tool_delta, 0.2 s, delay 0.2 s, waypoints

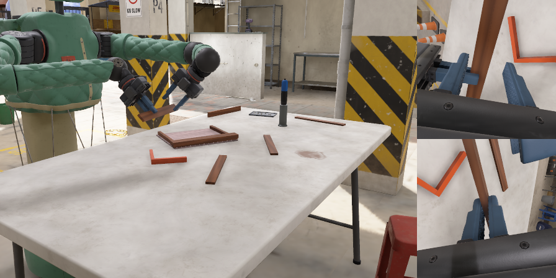R -204 277 1370, 65 71 -27, 68 -71 -21, 8. L -139 249 1410, -66 74 16, 69 67 -28, 48. Base. Camera 470, 0 27 96, 100 0 0

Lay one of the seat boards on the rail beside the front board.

R510506502495499496493 L499501507500500500500 B500500500
